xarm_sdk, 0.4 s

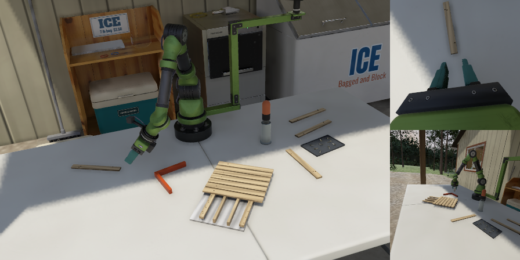R 192 -300 824, -31 -56 -77, -88 48 0, 35. Camera 1477 -346 1622, -85 20 -49, 27 96 -8
arm.set_servo_cartesian([192.2, -300.5, 824.5, 179.7, -39.6, -118.3])
arm.set_gripper_position(319)

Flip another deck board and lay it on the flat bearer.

arm.set_servo_cartesian([164.1, -346.4, 816.0, 179.7, -44.8, -116.9])
